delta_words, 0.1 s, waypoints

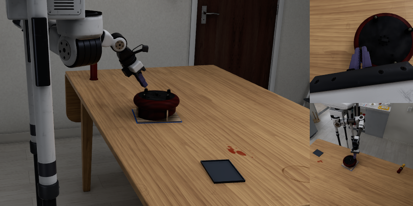R -34 460 1784, 48 82 30, 53 1 -85, 6. Base. Camera 1347, 1 29 96, 100 -3 0

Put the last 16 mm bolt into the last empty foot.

R right 1 down 1 near 1 close 3 B500501500
